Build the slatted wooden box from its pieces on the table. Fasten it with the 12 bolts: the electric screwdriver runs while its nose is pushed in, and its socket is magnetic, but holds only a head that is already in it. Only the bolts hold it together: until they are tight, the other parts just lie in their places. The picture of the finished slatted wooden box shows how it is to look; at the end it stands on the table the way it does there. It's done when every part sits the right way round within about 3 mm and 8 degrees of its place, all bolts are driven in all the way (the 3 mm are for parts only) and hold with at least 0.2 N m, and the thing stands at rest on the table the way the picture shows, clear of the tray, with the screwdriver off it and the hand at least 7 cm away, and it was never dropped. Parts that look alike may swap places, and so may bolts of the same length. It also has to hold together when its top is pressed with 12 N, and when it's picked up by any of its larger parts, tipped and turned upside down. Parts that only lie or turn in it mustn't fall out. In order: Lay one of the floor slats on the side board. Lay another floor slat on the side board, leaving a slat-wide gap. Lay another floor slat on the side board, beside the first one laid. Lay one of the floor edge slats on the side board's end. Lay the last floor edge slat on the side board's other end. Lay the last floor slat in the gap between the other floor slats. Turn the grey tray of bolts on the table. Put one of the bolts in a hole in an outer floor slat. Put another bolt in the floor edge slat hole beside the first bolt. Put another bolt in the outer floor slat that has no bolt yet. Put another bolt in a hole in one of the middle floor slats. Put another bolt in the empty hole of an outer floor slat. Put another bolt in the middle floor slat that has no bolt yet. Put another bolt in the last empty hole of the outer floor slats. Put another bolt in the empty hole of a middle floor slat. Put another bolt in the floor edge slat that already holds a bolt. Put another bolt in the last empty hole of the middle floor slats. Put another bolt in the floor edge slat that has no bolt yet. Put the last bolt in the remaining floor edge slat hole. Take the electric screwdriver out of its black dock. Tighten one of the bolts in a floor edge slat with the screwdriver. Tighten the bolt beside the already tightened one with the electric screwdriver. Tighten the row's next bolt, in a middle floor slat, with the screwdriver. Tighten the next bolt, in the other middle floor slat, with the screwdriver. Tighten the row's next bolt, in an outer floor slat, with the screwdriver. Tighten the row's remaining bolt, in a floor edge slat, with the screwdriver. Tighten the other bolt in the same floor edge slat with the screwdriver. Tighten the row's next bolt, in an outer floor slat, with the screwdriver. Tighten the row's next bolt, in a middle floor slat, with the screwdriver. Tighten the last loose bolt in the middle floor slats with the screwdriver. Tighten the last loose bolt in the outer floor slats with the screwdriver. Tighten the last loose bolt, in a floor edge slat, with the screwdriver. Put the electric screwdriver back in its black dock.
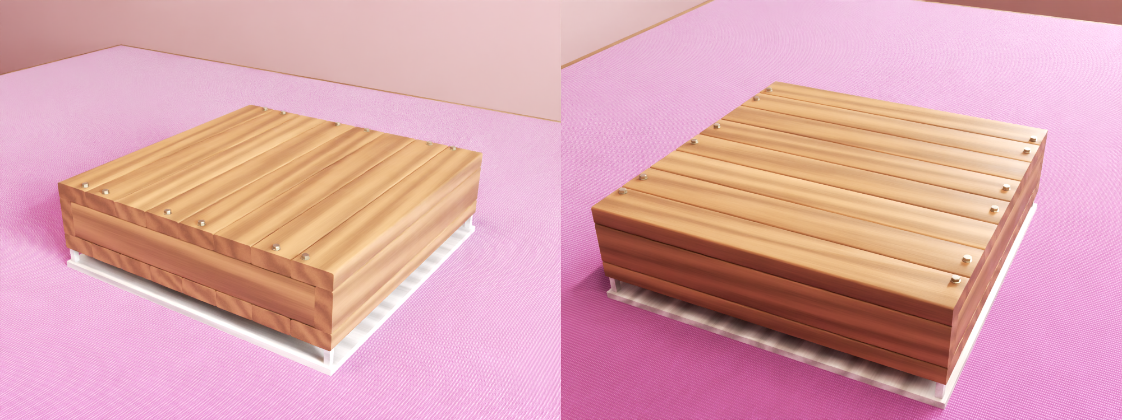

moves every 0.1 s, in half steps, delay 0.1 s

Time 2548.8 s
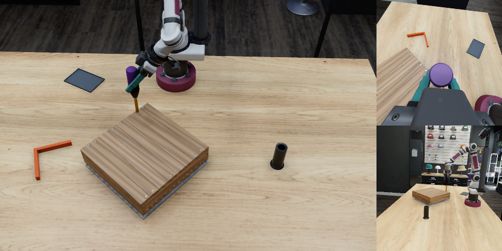C548 R447717489438578503505500600036

hold
R500508500
hold
hold
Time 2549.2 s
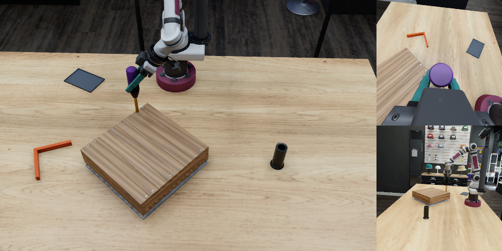C548 R447717489438578504505500600036

hold
hold
hold
hold
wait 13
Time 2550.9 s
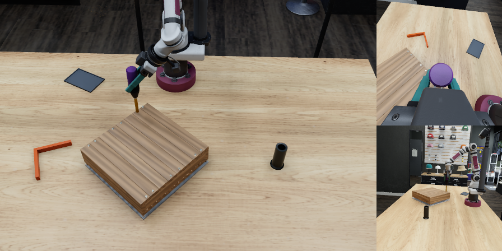C548 R447717489438578504505500600036

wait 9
R500506500
R500498500
R500486500
R508476510
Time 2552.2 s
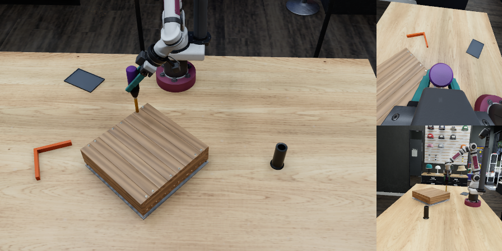C548 R447716489438578504505499600036

R520468524
R522476526
R517494519
R510502510
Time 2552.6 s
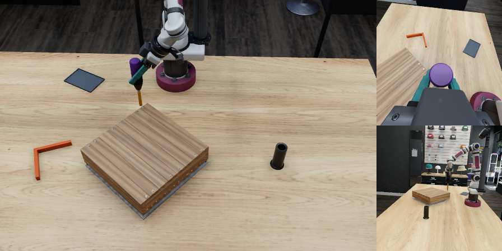C548 R450711493438578503505500600036

hold
hold
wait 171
R502502498
R503506496
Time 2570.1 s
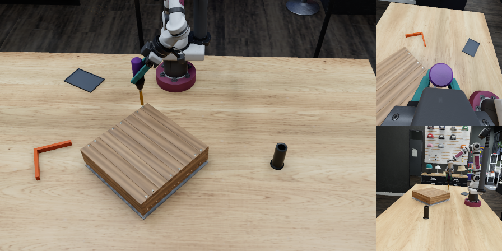C548 R451712494438578504505500600036

R500506498
hold
hold
hold
